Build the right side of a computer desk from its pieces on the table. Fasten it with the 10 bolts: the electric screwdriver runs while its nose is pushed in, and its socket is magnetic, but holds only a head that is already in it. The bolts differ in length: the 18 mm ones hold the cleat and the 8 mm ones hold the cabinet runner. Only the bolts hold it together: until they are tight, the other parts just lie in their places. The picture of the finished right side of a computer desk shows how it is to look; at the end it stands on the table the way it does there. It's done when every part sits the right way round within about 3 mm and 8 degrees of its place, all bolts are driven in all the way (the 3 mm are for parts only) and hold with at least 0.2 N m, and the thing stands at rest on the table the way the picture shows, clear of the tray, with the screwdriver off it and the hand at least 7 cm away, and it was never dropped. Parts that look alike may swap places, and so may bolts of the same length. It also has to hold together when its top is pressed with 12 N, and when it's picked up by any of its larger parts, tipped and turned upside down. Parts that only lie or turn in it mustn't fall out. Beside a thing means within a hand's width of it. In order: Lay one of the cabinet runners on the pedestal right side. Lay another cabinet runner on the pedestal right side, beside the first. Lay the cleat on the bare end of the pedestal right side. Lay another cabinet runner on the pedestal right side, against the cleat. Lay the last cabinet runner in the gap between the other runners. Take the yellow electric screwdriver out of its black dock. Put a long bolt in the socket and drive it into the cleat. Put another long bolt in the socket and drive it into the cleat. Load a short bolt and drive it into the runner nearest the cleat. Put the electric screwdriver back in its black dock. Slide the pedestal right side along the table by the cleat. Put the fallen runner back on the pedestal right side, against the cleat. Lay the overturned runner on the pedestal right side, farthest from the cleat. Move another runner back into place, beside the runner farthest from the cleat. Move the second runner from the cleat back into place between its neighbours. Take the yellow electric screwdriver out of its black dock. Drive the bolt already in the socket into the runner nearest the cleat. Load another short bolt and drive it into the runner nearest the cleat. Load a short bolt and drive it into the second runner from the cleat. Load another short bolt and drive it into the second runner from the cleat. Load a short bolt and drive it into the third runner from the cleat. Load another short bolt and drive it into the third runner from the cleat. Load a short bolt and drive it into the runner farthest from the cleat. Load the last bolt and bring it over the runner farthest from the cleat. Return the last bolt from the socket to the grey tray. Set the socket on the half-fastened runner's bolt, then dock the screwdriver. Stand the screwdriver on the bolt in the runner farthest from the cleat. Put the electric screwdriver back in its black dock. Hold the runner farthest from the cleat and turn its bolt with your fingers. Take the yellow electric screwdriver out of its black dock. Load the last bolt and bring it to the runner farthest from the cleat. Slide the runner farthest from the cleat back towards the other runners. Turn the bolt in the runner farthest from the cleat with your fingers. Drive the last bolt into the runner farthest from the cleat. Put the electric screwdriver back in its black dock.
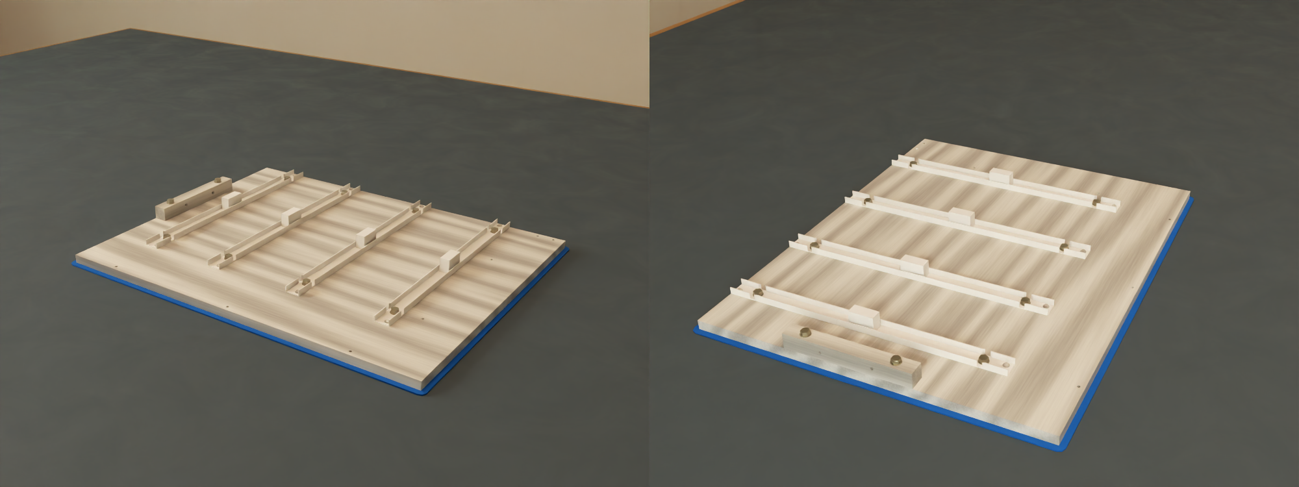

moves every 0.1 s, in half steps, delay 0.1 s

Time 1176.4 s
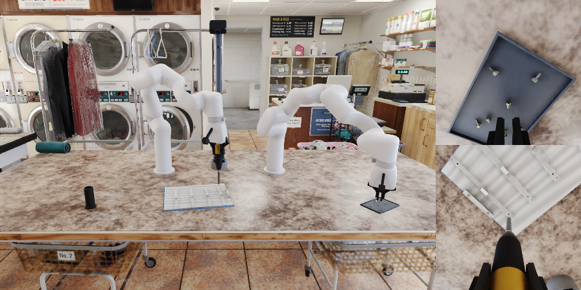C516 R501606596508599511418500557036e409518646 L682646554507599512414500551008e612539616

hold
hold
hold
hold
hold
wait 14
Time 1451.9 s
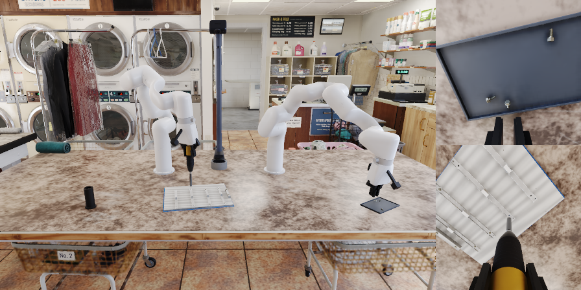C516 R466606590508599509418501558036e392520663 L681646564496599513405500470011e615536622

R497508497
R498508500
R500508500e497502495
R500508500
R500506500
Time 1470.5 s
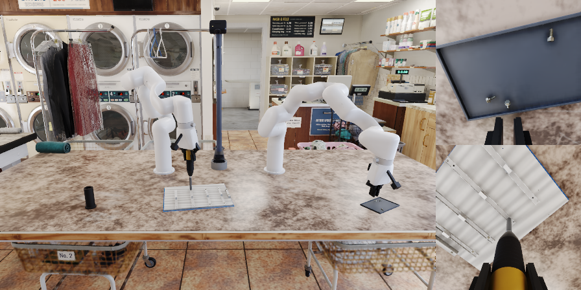C516 R466611590508599510418501558036e394519661 L681646564496599513405500470011e615536622

R500508502
hold
hold
hold
R500508500
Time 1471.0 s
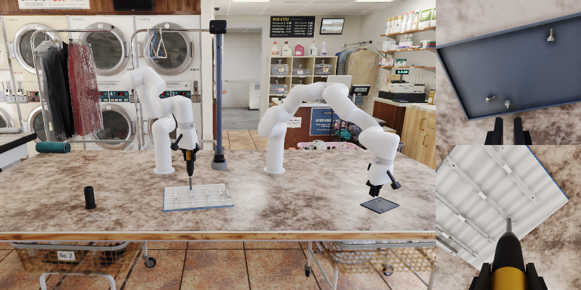C516 R466612590507599509418501558036e394519661 L681646564496599513405500470011e615536622

hold
hold
hold
hold
R500508502
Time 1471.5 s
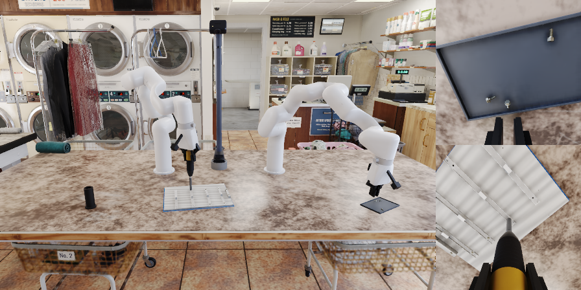C516 R466612590507599510418501558036e395519661 L681646564496599513405500470011e615536622

hold
hold
R500508500
hold
hold
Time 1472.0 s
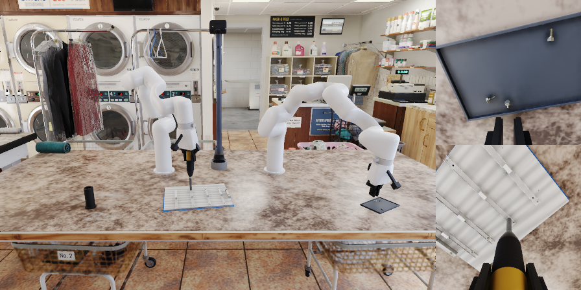C516 R466612590507599509418501558036e395519661 L681646564496599513405500470011e615536622

hold
R498508500
hold
hold
hold
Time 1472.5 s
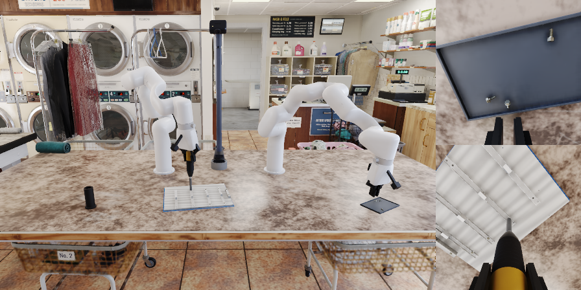C516 R466612590508599510418501558036e395519661 L681646564496599513405500470011e615536622

hold
hold
hold
hold
hold
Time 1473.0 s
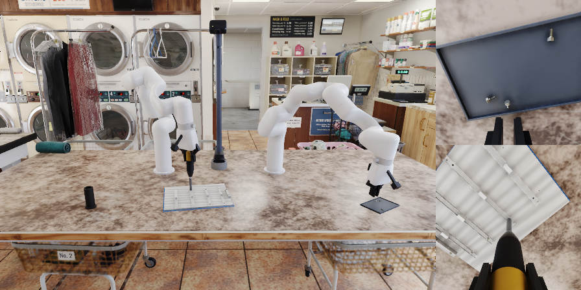C516 R466612590507599510418501557036e395519661 L681646564496599513405500470011e615536622

hold
hold
hold
hold
hold
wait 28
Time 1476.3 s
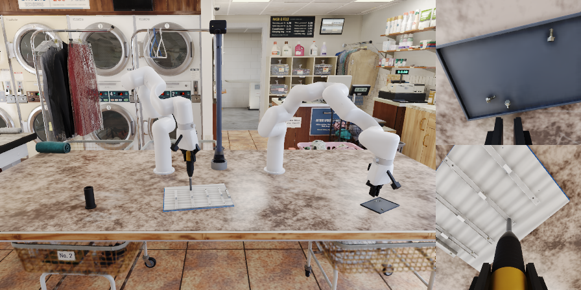C516 R466612590508599510418501558036e395519661 L681646564496599513405500470011e615536622

hold
hold
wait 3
R500506502
R500496502
R500484502
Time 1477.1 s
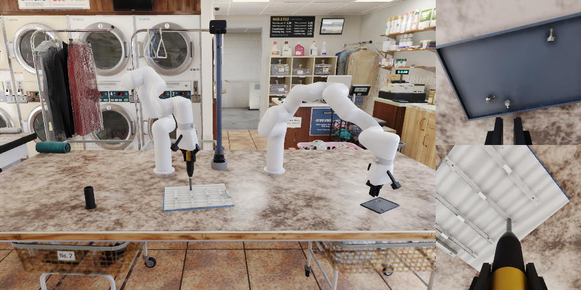C516 R466612590508599510418501558036e395519661 L681646564496599513405500470011e615536622

R498474500
R500462498
R500462498
R500474500e490504498
R500484498
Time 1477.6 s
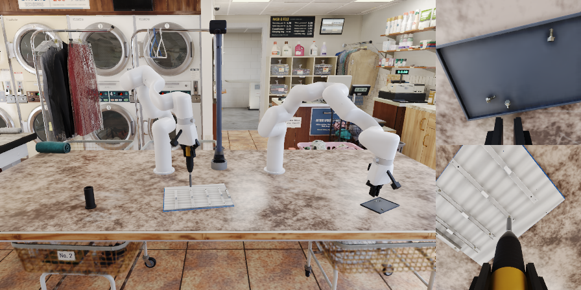C516 R465605590508599509418501558036e392520663 L681646564496599513405500470011e615536622

hold
hold
hold
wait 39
L500502498504498501500
L501506494513494505500
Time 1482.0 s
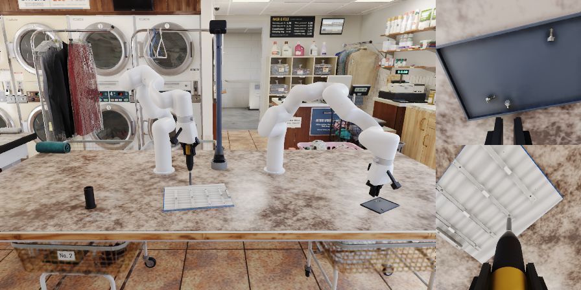C516 R465604590508599509418501558036e391520663 L681646564496599513405500470011e615536622

L502512492522490510500
L502518492526488511500
L504518493523490508500
L501516496513494505500
L500512500
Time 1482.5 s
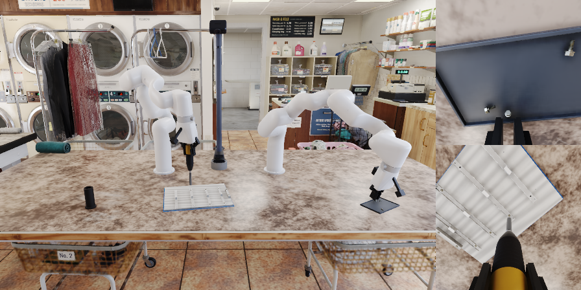C516 R465604590508599509418501558036e391520663 L682650563488595530408500462011e620548614

hold
L500502500
L500500500500500500494
L500496500500500500494
L500496500500500500494
L500502500500500500489
